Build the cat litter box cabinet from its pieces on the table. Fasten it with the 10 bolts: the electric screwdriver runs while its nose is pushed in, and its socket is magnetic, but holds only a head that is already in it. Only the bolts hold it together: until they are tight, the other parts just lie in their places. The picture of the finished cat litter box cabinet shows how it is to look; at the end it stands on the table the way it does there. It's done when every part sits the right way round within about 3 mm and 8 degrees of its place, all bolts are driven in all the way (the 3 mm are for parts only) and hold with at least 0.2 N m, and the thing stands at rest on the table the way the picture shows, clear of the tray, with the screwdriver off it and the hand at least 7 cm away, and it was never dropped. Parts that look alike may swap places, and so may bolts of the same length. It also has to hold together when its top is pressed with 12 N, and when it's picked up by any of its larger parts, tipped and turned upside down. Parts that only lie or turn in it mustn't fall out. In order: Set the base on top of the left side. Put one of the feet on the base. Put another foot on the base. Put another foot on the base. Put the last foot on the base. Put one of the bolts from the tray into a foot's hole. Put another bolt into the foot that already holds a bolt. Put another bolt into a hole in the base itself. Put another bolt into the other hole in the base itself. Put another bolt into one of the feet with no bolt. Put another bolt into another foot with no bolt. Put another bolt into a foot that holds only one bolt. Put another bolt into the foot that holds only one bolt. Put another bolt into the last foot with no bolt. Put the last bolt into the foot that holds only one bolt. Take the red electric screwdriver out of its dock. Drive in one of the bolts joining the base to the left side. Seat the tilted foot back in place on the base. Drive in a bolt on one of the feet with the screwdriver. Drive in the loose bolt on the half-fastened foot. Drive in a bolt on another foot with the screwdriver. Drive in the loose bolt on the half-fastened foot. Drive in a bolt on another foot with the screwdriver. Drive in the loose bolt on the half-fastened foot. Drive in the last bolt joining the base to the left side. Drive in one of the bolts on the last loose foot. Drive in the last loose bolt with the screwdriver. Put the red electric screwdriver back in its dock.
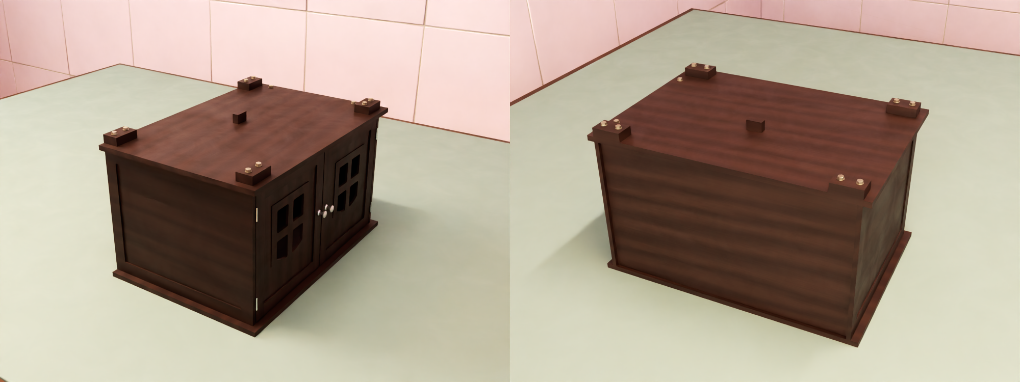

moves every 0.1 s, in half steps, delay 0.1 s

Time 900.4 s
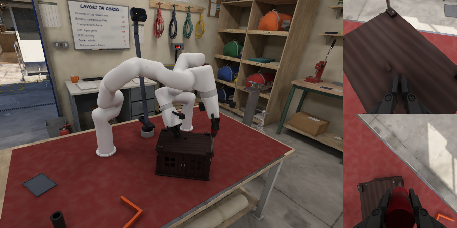C524 R556603453532594493479500402036e435559488 L513639486541581457428500431007e532547597

R498516499
hold
hold
hold
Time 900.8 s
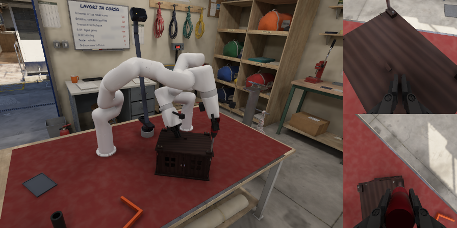C524 R556603453532594493479500402036e435559488 L513639486541581457428500431007e532547597

hold
hold
hold
hold
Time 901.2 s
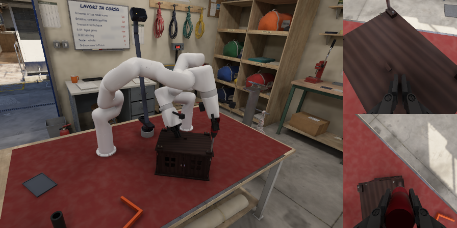C524 R556603453532594493479500402036e435559488 L513639486541581457428500431007e532547597

hold
hold
hold
hold
hold
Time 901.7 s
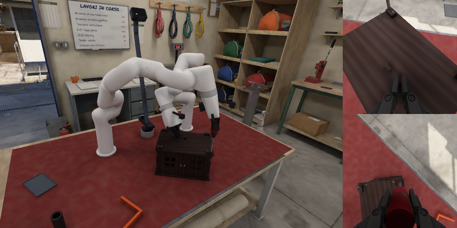C524 R556603453532594493479500402036e435559488 L513639486541581457428500431007e532547597

hold
hold
hold
hold
hold
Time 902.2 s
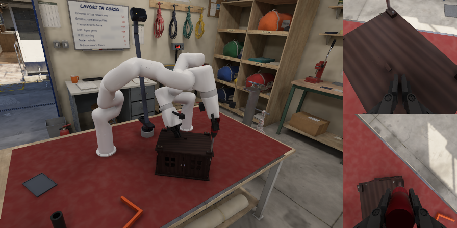C524 R556603453532594493479500402036e435559488 L513639486541581457428500431007e532547597

hold
hold
hold
hold
hold
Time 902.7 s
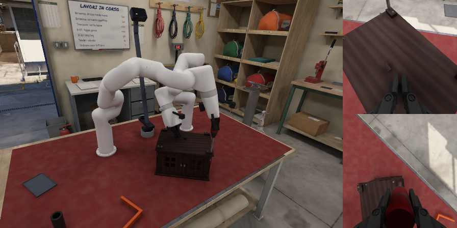C524 R556603453532594493479500402036e435559488 L513639486541581457428500431007e532547597

hold
hold
hold
hold
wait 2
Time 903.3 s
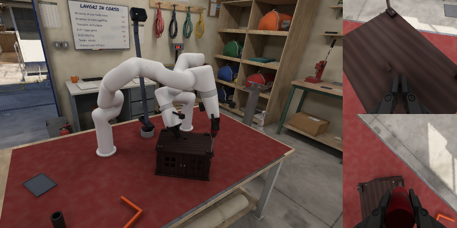C524 R556603453532594493479500402036e435559488 L513639486541581457428500431007e532547597

hold
hold
hold
hold
hold
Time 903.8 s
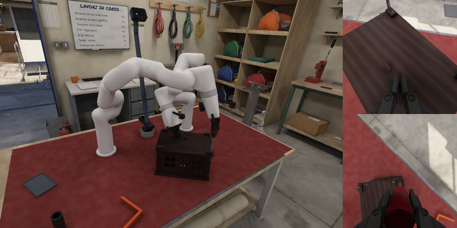C524 R556603453532594493479500402036e435559488 L513639486541581457428500431007e532547597

hold
hold
hold
hold
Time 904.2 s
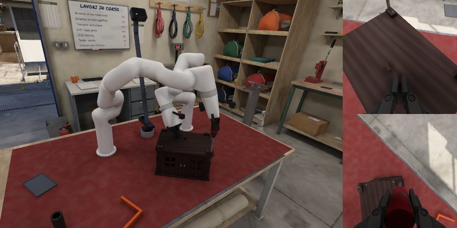C524 R556603453532594493479500402036e435559488 L513639486541581457428500431007e532547597

hold
hold
hold
hold
hold
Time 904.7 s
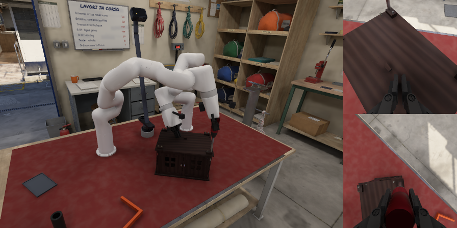C524 R556603453532594493479500402036e435559488 L513639486541581457428500431007e532547597

hold
hold
hold
hold
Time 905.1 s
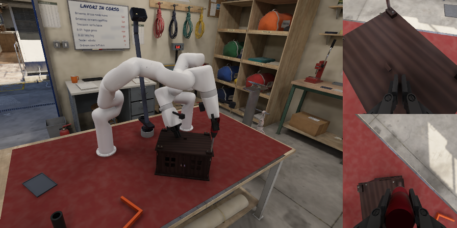C524 R556603453532594493479500402036e435559488 L513639486541581457428500431007e532547597

hold
hold
hold
R498512499
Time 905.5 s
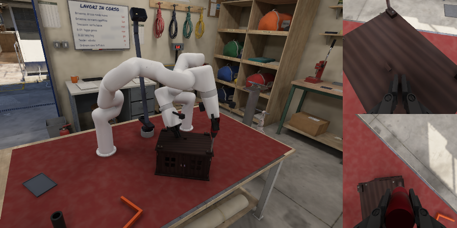C524 R556603453532594493479500402036e435559488 L513639486541581457428500431007e532547597

R498504499 L501504498
R498500499 L500506500
L500508500
L500508500
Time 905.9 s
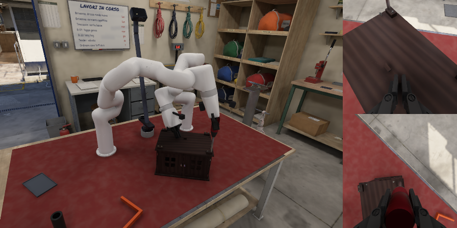C524 R556603453532594493479500402036e435559488 L513640485541581457428500431007e532547597

L500510500
R498502499
R498492499
R498482499
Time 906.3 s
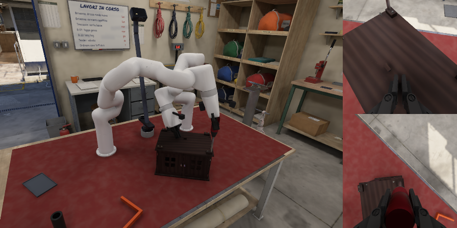C524 R556603453532594493479500402036e435559488 L513640485541581457428500431007e532547597

R498466499
R499458504
R502470516
R502498526 L500508500
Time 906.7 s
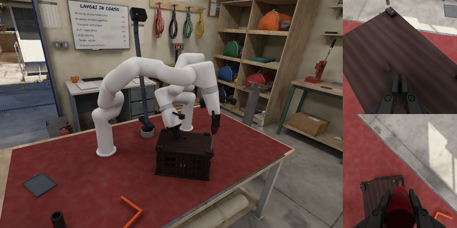C524 R556597453531595493479500402036e437560488 L513640485541581457427500431007e532547597

R503506531 L500500500
R503504528 L500496500
R500510519
R500514507 L500494500
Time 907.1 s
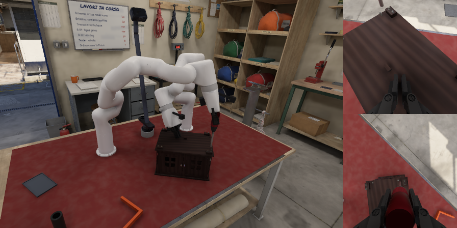C524 R557599459531595493479500402036e435559490 L513639486541581458428500431007e532547597

R500506500
hold
hold
R500498500
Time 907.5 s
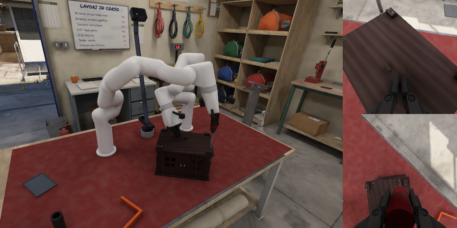C524 R557601460531595493479500402036e435558490 L513639485541581457428500431007e532547598

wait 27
R504502501
R509504501
R509508501
R507506500
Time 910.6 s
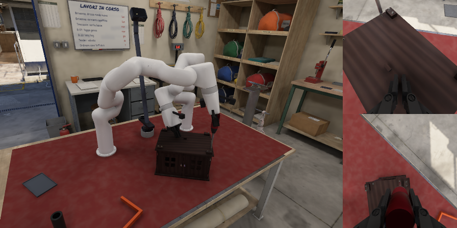C524 R558602460531595494479500402036e436559490 L513639486541581457428500431007e532547597

R503504499
R500504500
R498502499
R499502497
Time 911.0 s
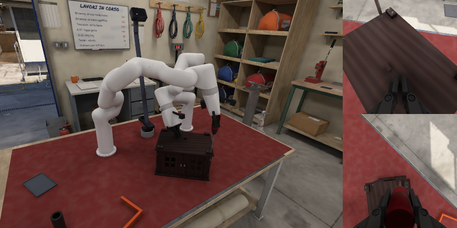C524 R558603460531595493479500402036e436559490 L513639486541581457428500431007e532547598

R499502497
R498500499
R498498499
hold
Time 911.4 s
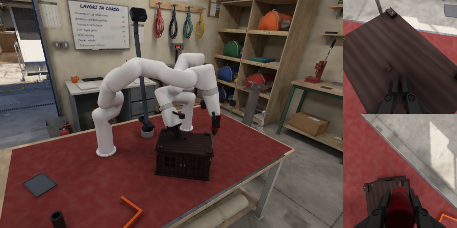C524 R558604459531595493479500402036e436559490 L513639486541581457428500431007e532547598

hold
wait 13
R500500500
R500508500
R500516500
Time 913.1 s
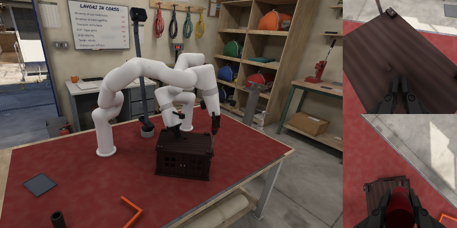C524 R558604459531595494479500402036e436559489 L513639486541581457428500431007e532547598

R498524499
R498526499
R498522499
hold
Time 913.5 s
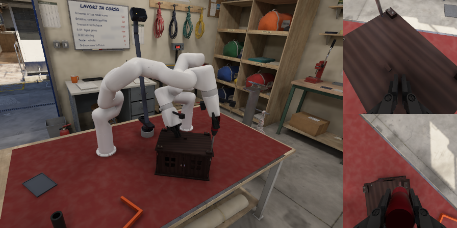C524 R558605459532595493479500402036e436559490 L513639486541581457428500431007e532547598

hold
hold
R498520499
R498518499
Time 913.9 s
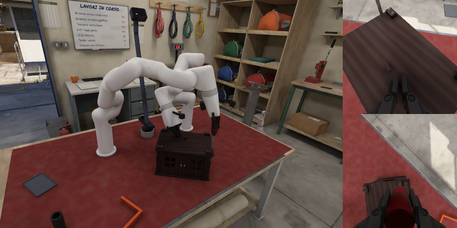C524 R558605459532595493479500402036e436559490 L513639486541581457428500431007e532547598

hold
hold
hold
hold
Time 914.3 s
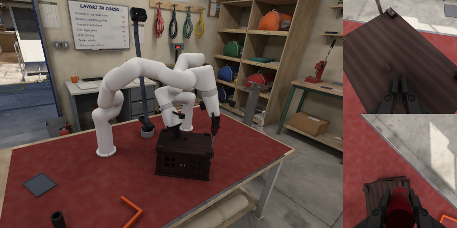C524 R558605459532594493479500402036e436559490 L513639486541581457428500431007e532547598

hold
hold
hold
hold
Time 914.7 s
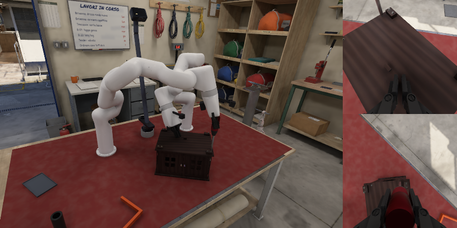C524 R558605459532594493479500402036e436559490 L513639486541581457428500431007e532547598

hold
R500518500
hold
hold
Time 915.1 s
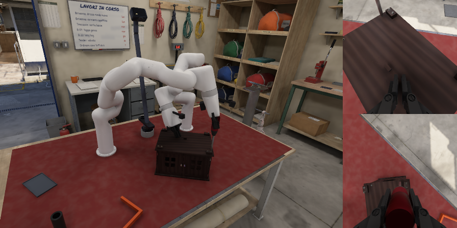C524 R558605459532595493479500402036e436559490 L513639486541581457428500431007e532547598

R498518499
hold
R498518499
hold
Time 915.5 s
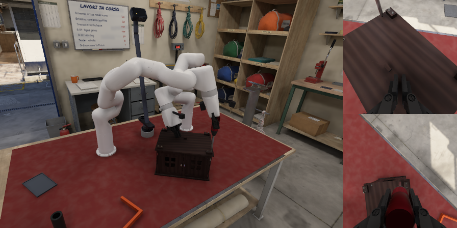C524 R558605459532594493479500402036e435559490 L513639486541581457428500431007e532547598

hold
hold
hold
hold
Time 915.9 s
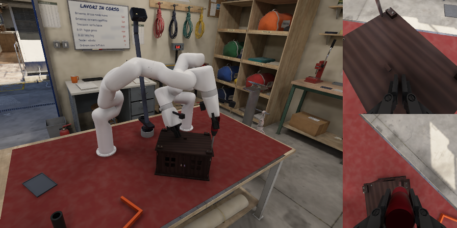C524 R558605459532594493479500402036e435559490 L513639486541581457428500431007e532547598

R500518500
hold
hold
R498518499
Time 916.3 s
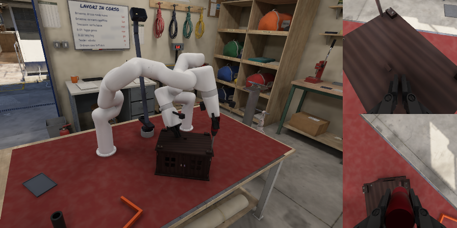C524 R558605459532595493479500402036e436559490 L513639486541581457428500431007e532547598

hold
hold
hold
hold
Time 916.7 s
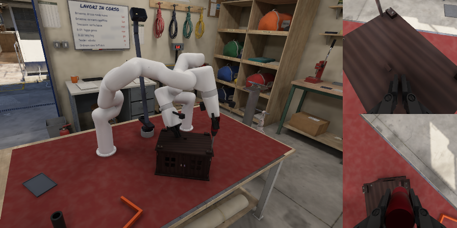C524 R558605459532594493479500402036e435559490 L513639486541581457428500431007e532547598

hold
R500518500
hold
hold
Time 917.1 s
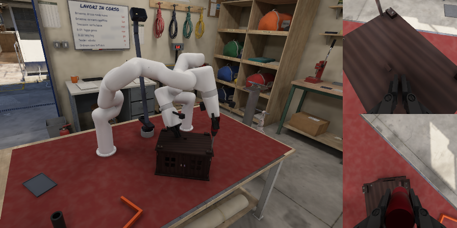C524 R558605459532595493479500402036e436559490 L513639486541581457428500431007e532547598

R498518499
hold
hold
hold
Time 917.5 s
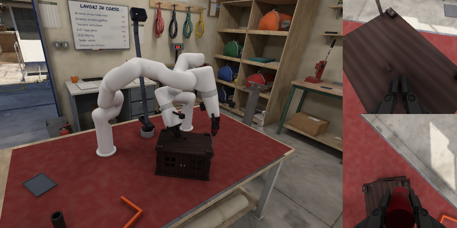C524 R558606459532594493479500402036e435559490 L513639486541581457428500431007e532547598

hold
R500518500
hold
hold
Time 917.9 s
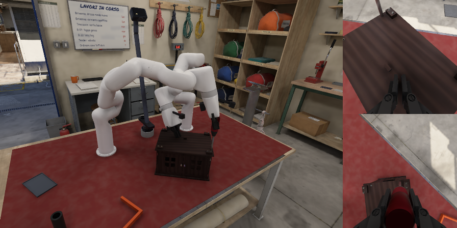C524 R558606459532595493479500402036e436559490 L513639486541581457428500431007e532547598

R498518499
hold
hold
hold
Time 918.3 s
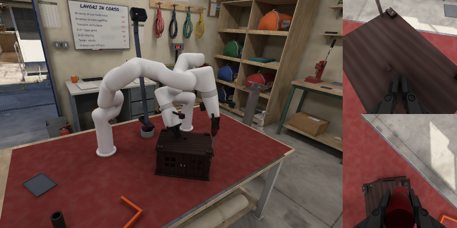C524 R558606459532594493479500402036e435559490 L513639486541581457428500431007e532547598

hold
R500518500
hold
hold
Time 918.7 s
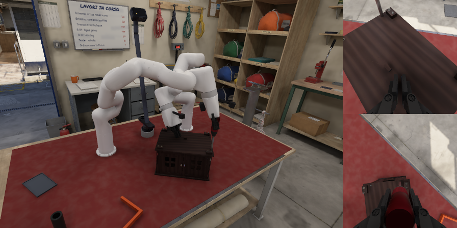C524 R558606459532595493479500402036e436559490 L513639486541581457428500431007e532547598

R498518499
hold
R498518499
hold
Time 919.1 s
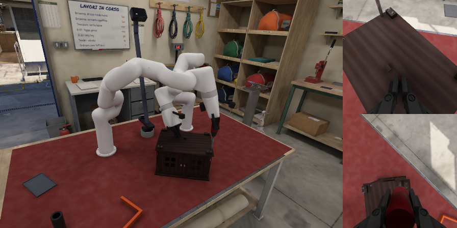C524 R558606459532594493479500402036e435559490 L513639486541581457428500431007e532547598

hold
hold
hold
hold
R498520499
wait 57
R500518500 L500502500
R498510499 L500504500
R498502499 L500508500
R498502499 L500508500
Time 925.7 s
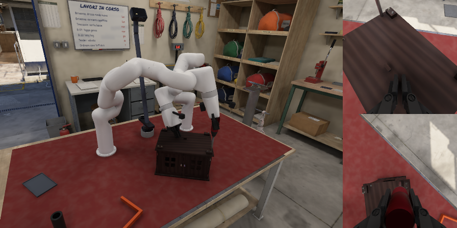C524 R558606459532594493479500402036e435559490 L513639485541581457428500431007e532547597

L500508500
L500510500
L499512502
R498498499
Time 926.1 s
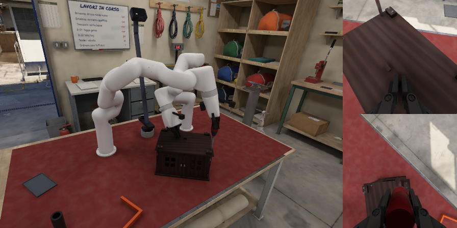C524 R558605459532594493479500402036e436559490 L513640485541581457428500431007e532547597

R498488499
R498474499
R498460499
R499460504
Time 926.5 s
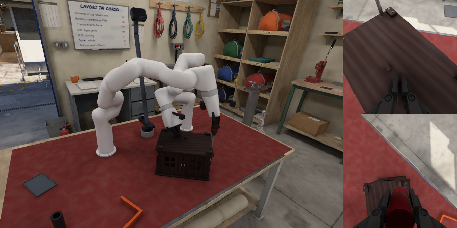C524 R558601459531595493479500402036e436559489 L513640485541580457428500431007e532547597

R502478516
R501492539 L502504501
R501486560 L501498503
R503488579 L501496503
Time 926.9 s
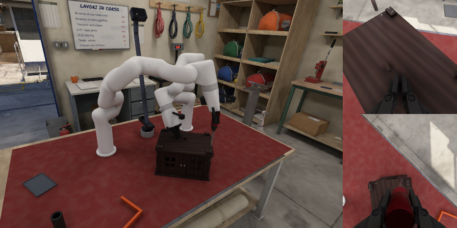C524 R558599464531595494479500402036e437559490 L513640485541581457427500431007e532547597

R505498580
R505502587 L501496498
R506496593
R505496594
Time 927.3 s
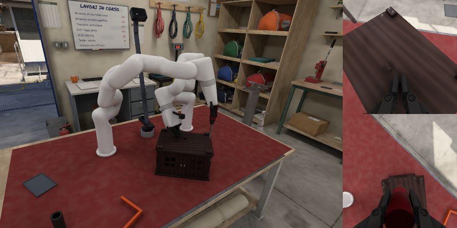C524 R559598483532595493479500402036e435557496 L513639486541581457428500431007e532547598

R502502590
R502500569
R500496543
R501498517
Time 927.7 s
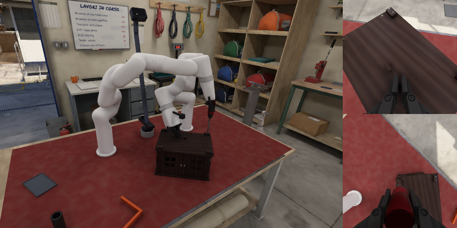C524 R560598498531595493479500402036e435557500 L513639486541581457428500431007e532547598

hold
hold
hold
hold
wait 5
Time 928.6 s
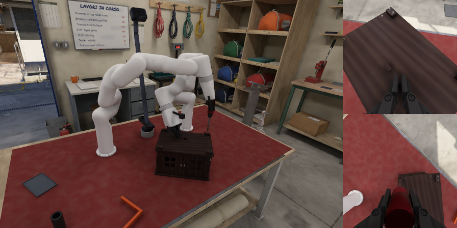C524 R560599499531595493479500402036e435557500 L513639486541581457428500431007e532547598

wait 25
R503500499
R506502499
R508504498
R508504498
R506504499
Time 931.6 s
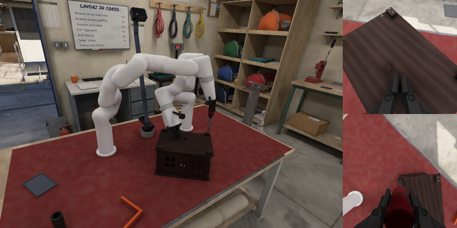C524 R561599499531595493479500402036e436558500 L513639486541581457428500431007e532547598

R503506499
R500502500
R497502501
hold
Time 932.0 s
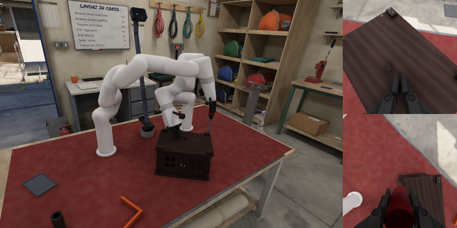C524 R561600499531595493479500402036e436558500 L513639486541581457428500431007e532547598

hold
hold
hold
hold
